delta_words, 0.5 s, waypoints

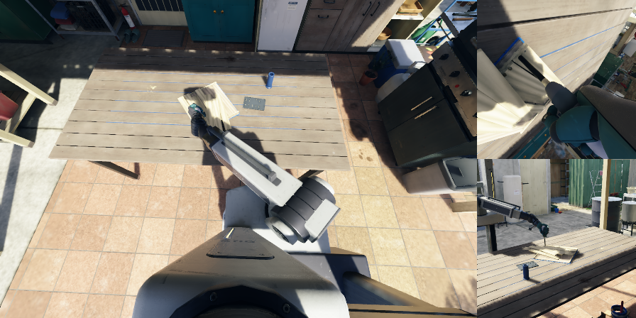R -196 733 591, 38 30 87, -89 39 25, 0, tips 37 65 102, 19 31 73, 5 28 74, -8 26 69, -19 29 64. Base. Camera 884, 0 93 36, 100 0 0

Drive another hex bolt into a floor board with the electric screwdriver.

R right 0 tipnear 1t496508496i500498482m500500500r500500498l503501496 B500500500
